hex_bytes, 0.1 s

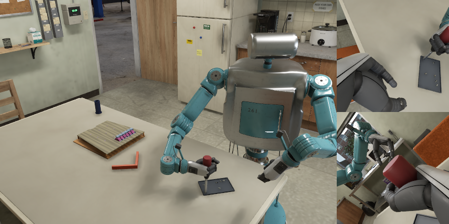R 197 759 1062, 86 3 51, 50 8 -86, 0, tips 35 65 102, 20 39 66, 5 39 65. L 360 721 936, -10 68 73, 66 -50 56, 14, tips 15 -26 124, 15 -68 125, 7 -44 74. Base. Camera 899, -1 43 90, 100 3 0

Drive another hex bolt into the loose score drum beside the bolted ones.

800800800800800800FFF80080080080080080080F801800800800800800800800D9F800800800800800800800800800800800800
